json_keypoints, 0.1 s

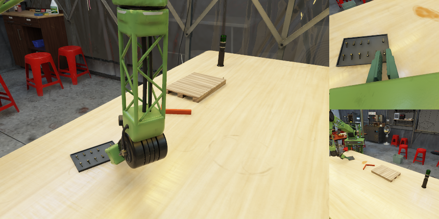R 621 53 23, -34 76 -55, 86 49 15, 12. Base. Camera 688 -626 506, 12 88 -45, 99 -13 0
{"arm": {"points": [662.3, -38.2, 88.7, 607.6, 45.5, 20.4, 635.1, 61.3, 25.3]}, "base": [0.0, 0.0, 0.000]}

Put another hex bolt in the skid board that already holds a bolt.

{"arm": {"points": [659.7, -33.3, 88.1, 605.0, 50.3, 19.8, 632.4, 66.2, 24.8]}}
